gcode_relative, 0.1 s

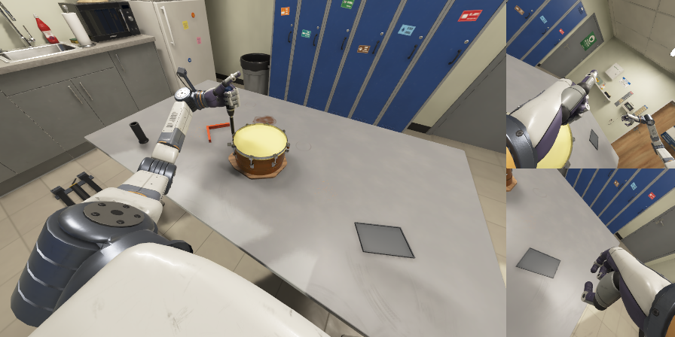R 469 -340 263, 1 0 -100, 97 25 1, 10, tips 18 29 107, 18 65 107, 7 43 74, -10 40 66, -21 39 60. L 561 382 301, -26 -96 7, -96 24 -15, 0, tips 66 -95 80, 21 -35 66, 5 -32 62, -11 -31 63, -27 -37 69. Base. Head 32 48. Camera 115 41 559, 57 36 -74, 54 -84 0

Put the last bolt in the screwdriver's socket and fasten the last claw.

T1 G91 G1 X0.0 Y0.0 Z0.0 A0.0 B0.0 C0.0 S11.0
T2 G91 G1 X-0.8 Y-0.4 Z-1.4
